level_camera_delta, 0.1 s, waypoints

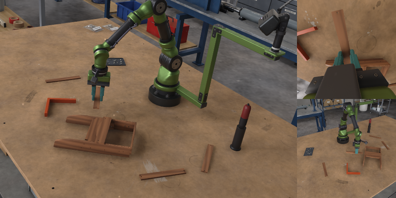R -133 843 1400, -3 100 1, 100 3 6, 25. Camera 1696, 6 51 86, 99 -11 0

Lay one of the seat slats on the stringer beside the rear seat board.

R528500429500498499476
